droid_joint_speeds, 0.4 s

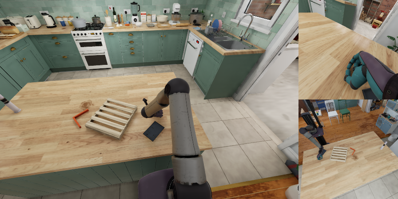R joints 4 63 21 93 80 -52 -8, 630 6 11, 37 7 -93, 26 -97 3, 0, tips 18 37 106, 19 54 108, 7 43 69, -10 41 62, -21 40 56. Torso joints 679. Base. Camera 24 143 807, 70 -9 -71, -13 -99 0

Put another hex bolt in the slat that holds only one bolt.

[-0.12, -0.05, 0.02, 0.09, -0.11, -0.07, 0.25, 1.00, 0.000, -0.002, 0.002, 0.000, 0.000, 0.000, 0.000, 0.000, 0.000, 0.000, 0.000, 0.000, 0.000, 0.000, 0.000, 0.000, 0.000, 0.000, 0.000]
